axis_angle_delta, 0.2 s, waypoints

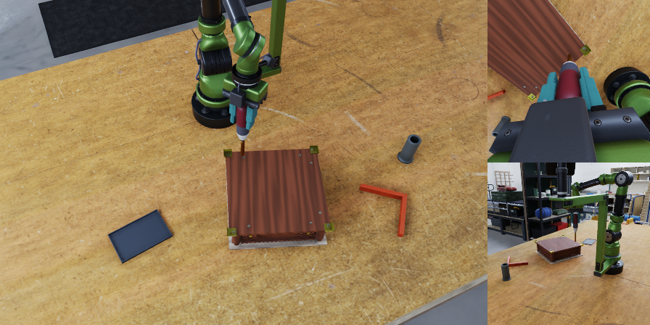R 280 -38 261, 7 -9 -99, -80 -60 0, 33. Camera 943 -341 1097, -53 24 -81, 41 91 1

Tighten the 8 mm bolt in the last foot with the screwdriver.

position: -0.1 0.2 -0.2; gripper: 2.3
